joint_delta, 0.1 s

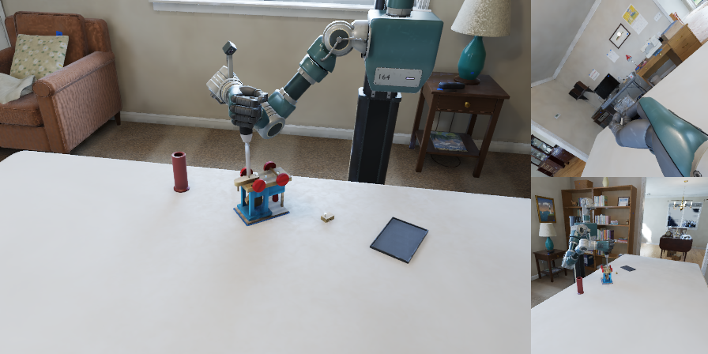R joints 9 37 30 108 94 -60 47, 524 -309 316, 35 94 -4, 94 -34 3, 0, tips 35 65 102, 20 41 65, 5 39 66, -9 35 65, -22 30 63. Torso joints 634. Base. Camera 1397 -190 662, -85 -13 -51, -15 99 1

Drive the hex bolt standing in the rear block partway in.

R499499490507488504502500t499502499i500505490m500505489r499507480l499510484 B500500500
